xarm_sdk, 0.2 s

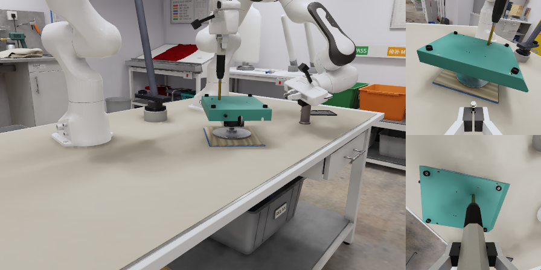R 338 11 325, 0 1 -100, -83 55 0, 28. L 519 196 142, -54 -80 -25, -84 52 16, 2. Camera 1067 -962 345, -61 74 -28, 77 64 2
right.set_servo_cartesian([338.2, 10.5, 324.9, 179.9, 0.5, -123.4])
right.set_gripper_position(297)
left.set_servo_cartesian([518.9, 195.6, 142.2, 148.2, -72.6, -90.9])
left.set_gripper_position(24)

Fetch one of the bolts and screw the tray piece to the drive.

right.set_servo_cartesian([338.2, 9.7, 321.2, 180.1, 0.2, -124.0])
right.set_gripper_position(1)
left.set_servo_cartesian([523.6, 168.4, 135.2, 163.7, -79.9, -107.0])
left.set_gripper_position(46)
